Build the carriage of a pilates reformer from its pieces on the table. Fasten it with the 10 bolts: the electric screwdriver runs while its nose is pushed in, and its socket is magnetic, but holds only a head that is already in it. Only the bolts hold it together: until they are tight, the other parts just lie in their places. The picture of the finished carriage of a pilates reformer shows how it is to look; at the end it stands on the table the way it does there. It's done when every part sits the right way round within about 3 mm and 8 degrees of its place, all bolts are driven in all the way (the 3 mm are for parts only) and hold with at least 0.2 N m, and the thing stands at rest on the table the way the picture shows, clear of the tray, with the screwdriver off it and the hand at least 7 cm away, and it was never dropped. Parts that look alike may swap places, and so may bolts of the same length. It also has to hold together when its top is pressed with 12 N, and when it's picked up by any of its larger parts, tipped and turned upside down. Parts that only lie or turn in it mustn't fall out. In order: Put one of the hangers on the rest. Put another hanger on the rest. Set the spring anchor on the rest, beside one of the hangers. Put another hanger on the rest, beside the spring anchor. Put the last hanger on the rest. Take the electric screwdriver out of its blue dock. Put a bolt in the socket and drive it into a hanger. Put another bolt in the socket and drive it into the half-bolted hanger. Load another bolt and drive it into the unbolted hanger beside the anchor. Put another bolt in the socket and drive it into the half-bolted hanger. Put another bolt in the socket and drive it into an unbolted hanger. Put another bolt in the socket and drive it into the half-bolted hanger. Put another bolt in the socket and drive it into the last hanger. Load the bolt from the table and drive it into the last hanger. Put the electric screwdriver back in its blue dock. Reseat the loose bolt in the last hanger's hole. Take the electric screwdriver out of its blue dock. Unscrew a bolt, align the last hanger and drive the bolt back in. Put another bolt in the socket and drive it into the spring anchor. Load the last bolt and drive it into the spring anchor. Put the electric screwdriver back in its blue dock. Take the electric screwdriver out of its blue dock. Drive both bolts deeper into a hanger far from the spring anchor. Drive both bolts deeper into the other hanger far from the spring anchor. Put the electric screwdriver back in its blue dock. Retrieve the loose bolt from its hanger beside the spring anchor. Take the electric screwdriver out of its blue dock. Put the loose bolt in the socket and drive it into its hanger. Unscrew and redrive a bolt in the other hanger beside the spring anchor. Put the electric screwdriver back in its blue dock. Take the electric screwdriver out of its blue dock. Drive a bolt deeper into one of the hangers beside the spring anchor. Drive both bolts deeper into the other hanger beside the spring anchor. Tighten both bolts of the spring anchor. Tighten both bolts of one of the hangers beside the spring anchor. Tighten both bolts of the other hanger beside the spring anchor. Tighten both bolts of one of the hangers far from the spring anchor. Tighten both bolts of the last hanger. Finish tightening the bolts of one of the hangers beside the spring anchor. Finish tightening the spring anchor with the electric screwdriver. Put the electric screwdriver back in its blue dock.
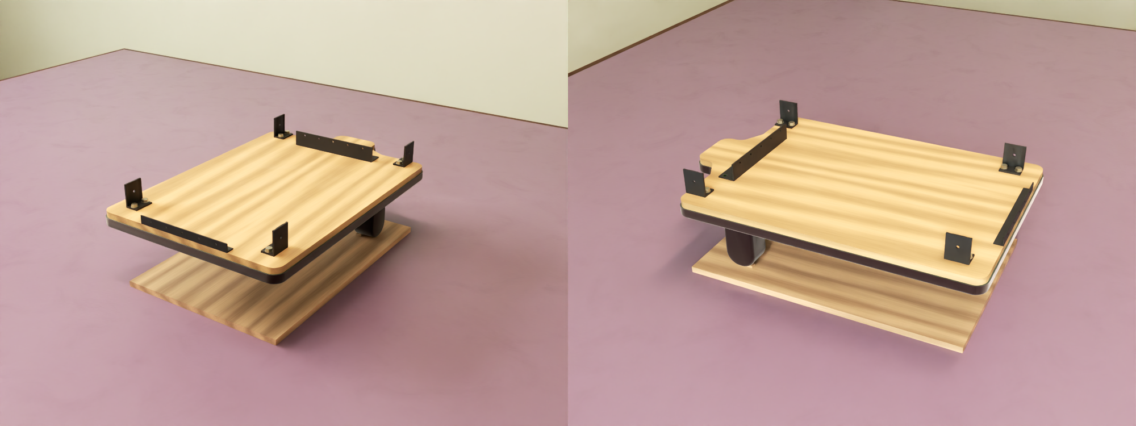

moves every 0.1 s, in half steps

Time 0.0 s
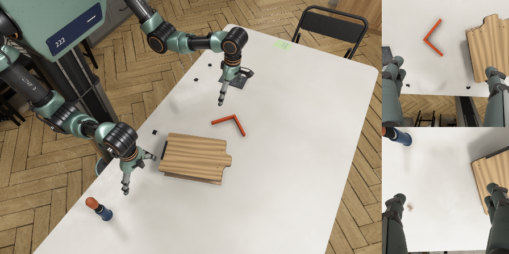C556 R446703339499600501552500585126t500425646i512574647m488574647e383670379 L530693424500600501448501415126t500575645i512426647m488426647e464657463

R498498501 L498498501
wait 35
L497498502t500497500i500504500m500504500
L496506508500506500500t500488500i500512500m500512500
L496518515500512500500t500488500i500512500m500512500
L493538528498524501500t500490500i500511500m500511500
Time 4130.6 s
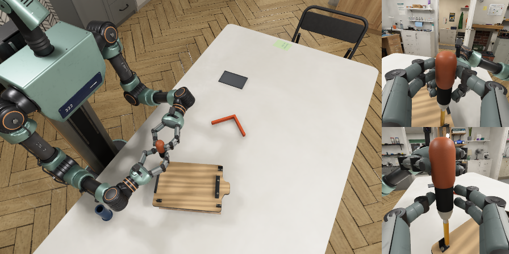C556 R461719367566497575575500434029t500475646i512521646m488521646e355736362 L463706370465505407407499535027t500523645i512478646m488479646e421735460

Ri500496501m500496501 L498498501
Ri500495500m500495500
Rt500504499i500497499m500497499
Rt500518494i500488495m500488495
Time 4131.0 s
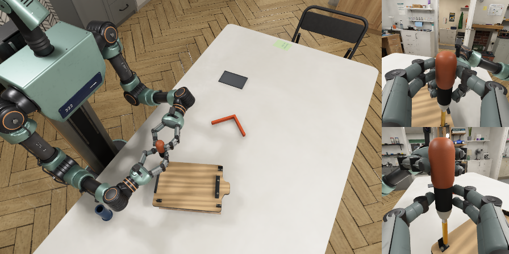C556 R462719367566497575575500434027t500475646i512519647m488518647e356736362 L463706370464505407407499536027t500523645i512478646m488479646e421735461

Rt500530486i500479490m500479490
Rt500534483i500474488m500474488
hold
Ri500474488m500474488
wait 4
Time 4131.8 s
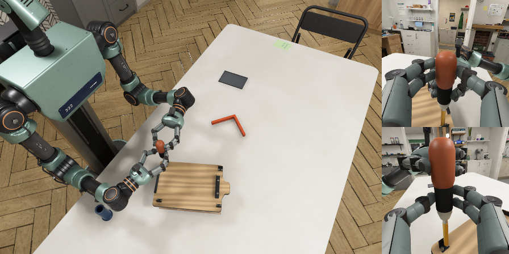C556 R462719367566497575575500434023t500478645i512518646m488517646e355736362 L463706369465505407406499535027t500523645i512478646m488479646e420735460

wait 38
R498498501
R501500502 L501496504
R502500503 L504498505
hold
R498502501 L500498503
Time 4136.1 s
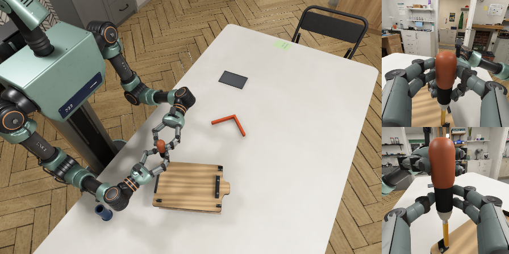C556 R462719367566497575575500434023t500478645i512518646m488517646e356736362 L464706370465505407406499535027t500523645i512479646m488479646e421735461

R497502500 L498500501
R497504500 L498502501
R498504501 L498502501
R498504501 L498502501
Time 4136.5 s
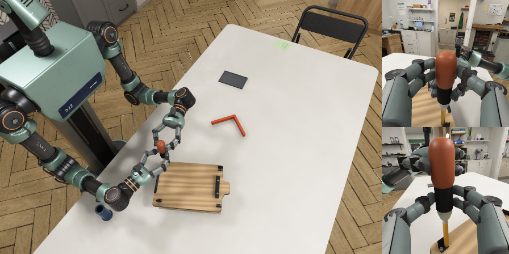C556 R462720367566497575575500434023t500478645i512518646m488517646e356736362 L464707370465505407406499535027t500523645i512478646m488479646e421735461

R498504501 L498502501
R498504501 L497502502
R497504502 L497502502
R497506500 L497504502
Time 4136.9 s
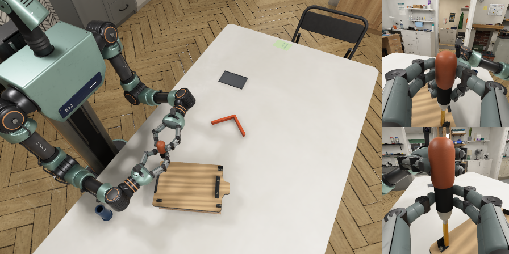C556 R462721367566497575575500434023t500478645i512518646m488517646e356736363 L464708370465505407406499535027t500523645i512479646m488479646e421735461

R497508500 L498506501
R498508501 L500506500
R498510501 L498510501
R498512501 L498510501
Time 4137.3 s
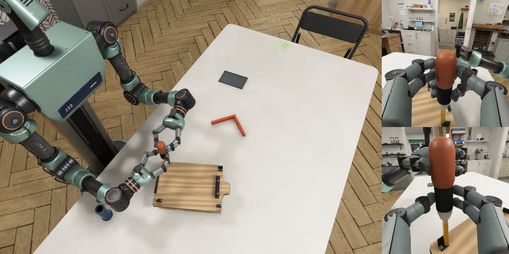C556 R462722367566497575575500434023t500478645i512518646m488517646e356736363 L464709370465505407406499535027t500523645i512478646m488479646e420735462

hold
R498502501 L501502502
R498496501 L500496500
R498492501 L498492501
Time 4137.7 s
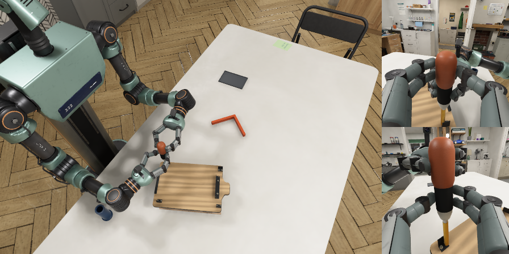C556 R462723367566497575575500434023t500478645i512518646m488517646e356736363 L464710370465505407406499535027t500523645i512479646m488479646e420735462

L498492501
R497494500 L498494501
hold
hold
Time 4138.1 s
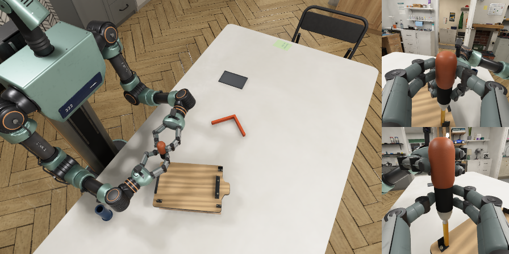C556 R462722367566497575575500434023t500478645i512518646m488517646e356736362 L464709370465505407406499535027t500523645i512479646m488479646e420735462

hold
hold
L498498501
hold
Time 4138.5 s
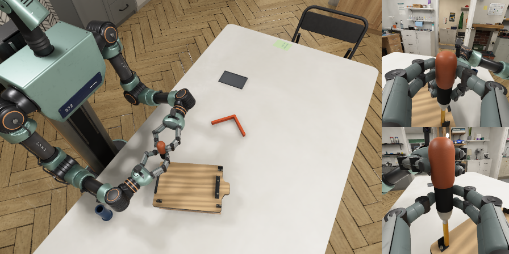C556 R462722367566497575575500434023t500478645i512518646m488517646e356736362 L464709370465505407406499535027t500523645i512479646m488479646e420735461

hold
hold
R498498501500496500500t500519493i500485494m500485494 L498496501502498499500
R500498500500490500500t500502500i500498500m500498500 L497496502502492499500
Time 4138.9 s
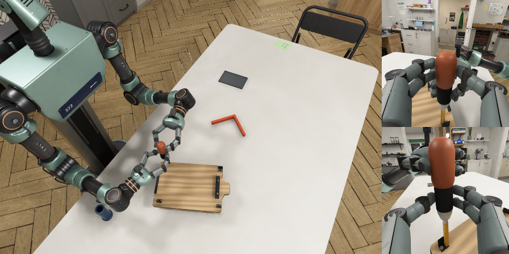C556 R462722367566497575576500434023t500478645i512518646m488517646e356736362 L464709370465506406406499535027t500523645i512479646m488479646e420735461

R500498500500488500500t500499500i500501500m500501500 L497494502500488500500
R500496500t500498500i500502500m500502500
Rt500497500i500504500m500503500
R498496501t500494500i500509500m500510500 L498492501
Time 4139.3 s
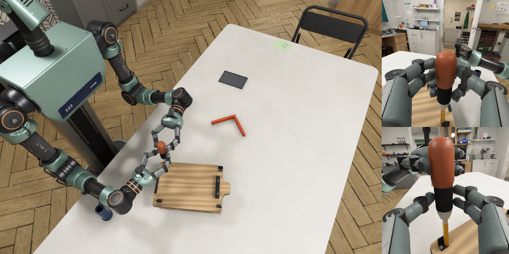C556 R462722367561497579579501439029t500474645i512520646m488520647e359735360 L464709370470506405405499530027t500523645i512479646m488479646e417736462

Rt500492500i500510500m500510500
R497494502t500495500 L497492502
R498494504t500499500 L497492502
R498494504 L497492502
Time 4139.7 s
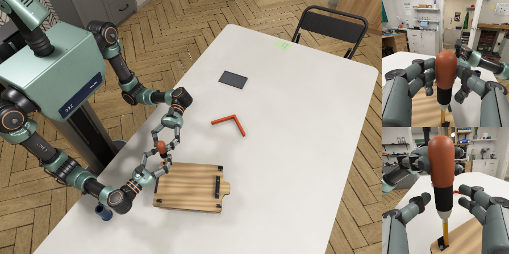C556 R462721367562497579579500438045t500468645i512530647m488529647e359735360 L464708370470506405405499530027t500523645i512479646m488479646e417736462

R498494501
R498492501 L500494503
L501492502
R497492502499504498500 L500490500500504500500
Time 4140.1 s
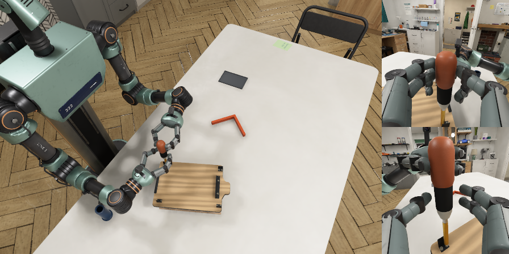C556 R462720367562497579579500438044t500469645i512530647m488530647e359735360 L464707370470506405405499530027t500523645i512479646m488479646e418735462

R496492501499508498500 L500492500500508500500
R496492501500508500500 L498492501500510500500
R497494502500506500500 L498494501
R498494501500504500500 L497494500500504500500
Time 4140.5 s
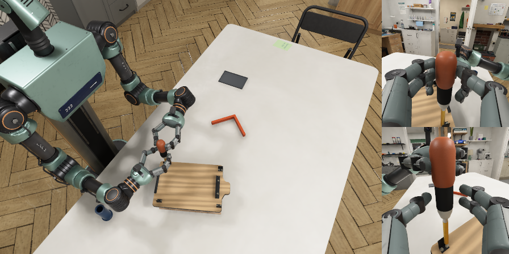C556 R462719367565498576576500435044t500469645i512530647m488530647e357736362 L464706370465506406406499535027t500523645i512479646m488479646e421735461

R498496501
L498496501
hold
hold
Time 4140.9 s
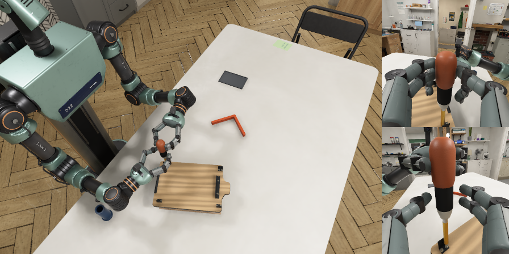C556 R462719367566498575575500434044t500469645i512530647m488530647e356736362 L464706370464506407407499536027t500523645i512479646m488479646e422734461

hold
hold
hold
hold
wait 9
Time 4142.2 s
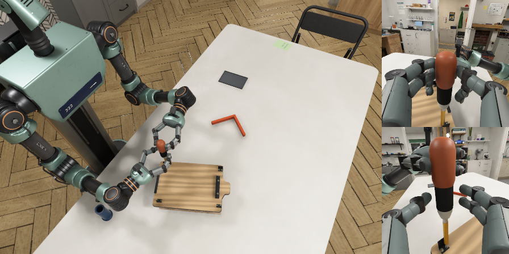C556 R462719367566498575575500434044t500469645i512530647m488530647e356736362 L464706370464506407407499536027t500523645i512479646m488479646e422734461

hold
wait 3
R497498502498500501500
hold
R494496502500500503500
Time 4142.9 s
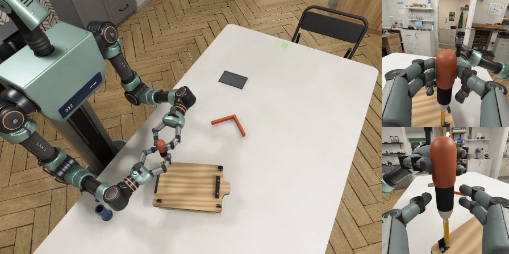C556 R462719367566499575575500434044t500469645i512530647m488530647e356736362 L464706370464506407407499536027t500523645i512479646m488479646e422734461

R494496502t500505500i500495500m500495500 L498498501
R494500499 L497500500
Rt500505500i500495500m500495500 L499500498
R499500498t500505500i500495500m500495500 L499500498
